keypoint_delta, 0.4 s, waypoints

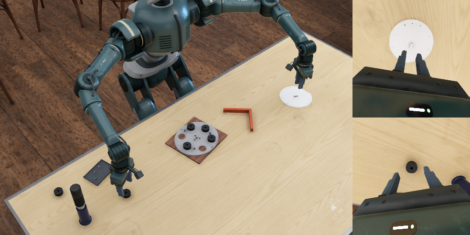R -232 1374 997, 0 100 1, -35 1 -94, 64. L 552 1349 1557, 0 100 1, -23 -1 97, 26. Base. Camera 1432, -2 71 71, 100 2 0

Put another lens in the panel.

R500509499499500499499499499 L500500500 B500500500
